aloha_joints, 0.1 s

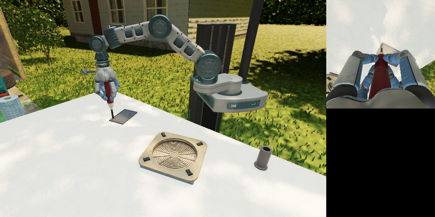R joints 70 34 46 65 -2 70 131, 5 -632 155, 2 2 -100, -60 80 1, 27, tips 0 -21 156, 23 0 156, 0 25 156, -23 0 157. Torso joints 578. Base. Camera 879 -498 523, -87 15 -47, 17 98 0
[1.226, 0.585, 0.807, 1.128, -0.036, 1.227, 2.288, 0.17, 0.000, -0.021, 0.156, 0.023, 0.000, 0.156, 0.000, 0.025, 0.156, -0.023, 0.000, 0.157, 0.578, 0.000, 0.000, 0.000]

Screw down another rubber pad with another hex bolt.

[1.249, 0.561, 0.841, 1.082, -0.037, 1.239, 2.290, 0.08, 0.001, 0.000, 0.145, -0.015, 0.001, 0.131, 0.003, -0.013, 0.131, 0.016, 0.001, 0.130, 0.578, 0.000, 0.000, 0.000]
